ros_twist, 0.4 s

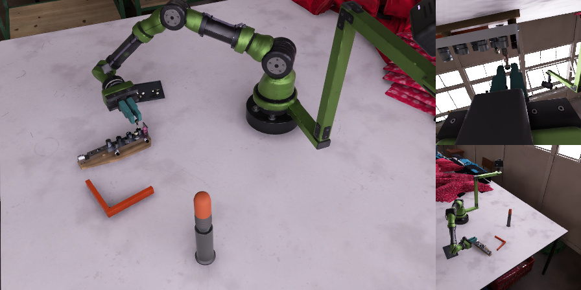R 417 -56 85, -21 97 -13, -98 -21 -1, 11. Camera 510 875 858, -25 -67 -70, -93 35 -1

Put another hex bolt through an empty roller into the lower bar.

twist: {linear: {x: -0.001, y: 0.001, z: -0.011}, angular: {x: 0.01, y: -0.04, z: 0.00}}
gripper: {position: 0.008}
